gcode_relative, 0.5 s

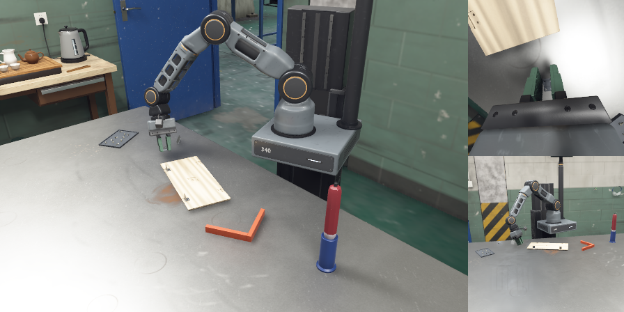R 261 -419 800, 24 26 -94, 73 -68 0, 17. Base. Camera 1324 463 1477, -77 -43 -47, -48 88 -2

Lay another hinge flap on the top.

G91 G1 X-0.2 Y52.6 Z15.8 A25.1 B-22.1 C-22.3 S14.9
